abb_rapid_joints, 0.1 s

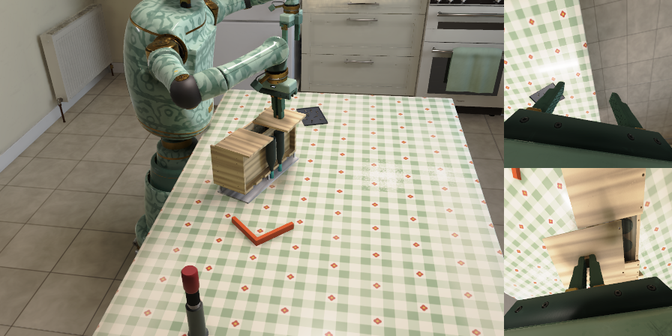R joints 103 64 -81 111 -124 119 120, 471 -308 996, 3 7 -100, -92 39 0, 7. L joints 88 75 -62 117 143 -133 68, 419 374 997, 0 0 -100, 40 92 0, 84. Torso joints 261. Base. Camera 699 -1741 1723, -18 82 -54, 98 19 -4
T_ROB_R: MoveAbsJ [103.3,63.9,-80.8,110.5,-124.0,119.0,120.3], vmax, fine, tool0;
T_ROB_R: g_MoveTo 6.9;
T_ROB_L: MoveAbsJ [87.8,75.4,-61.9,117.4,143.3,-133.1,67.5], vmax, fine, tool0;
T_ROB_L: g_MoveTo 84.0;
Set_torso [260.5];
Set_base [0.0,0.0,0.0];

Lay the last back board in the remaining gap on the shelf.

T_ROB_R: MoveAbsJ [100.5,63.8,-80.8,110.5,-124.4,116.0,121.6], vmax, fine, tool0;
T_ROB_R: g_MoveTo 4.5;
